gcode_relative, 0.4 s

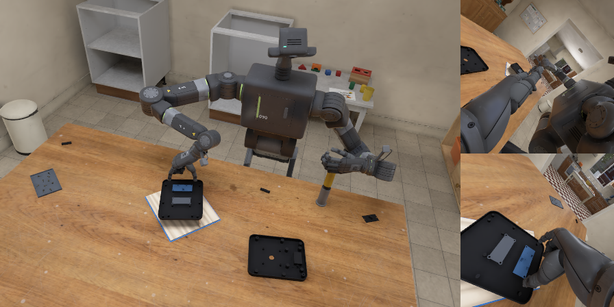R 378 -296 116, 0 0 -100, 32 -95 0, 61, tips 15 -5 124, 15 98 125, 6 43 74, -10 40 66, -21 39 59. L 172 252 272, -59 -81 1, -81 59 0, 0, tips 65 -96 80, 23 -80 105, 4 -84 111, -13 -78 106, -32 -68 91. Base. Camera 1323 106 1126, -75 -17 -65, -27 96 7

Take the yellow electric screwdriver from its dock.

T1 G91 G1 X0.0 Y-0.3 Z-0.1 A0.0 B0.0 C0.0 S61.0
T2 G91 G1 X-3.7 Y0.0 Z-53.7
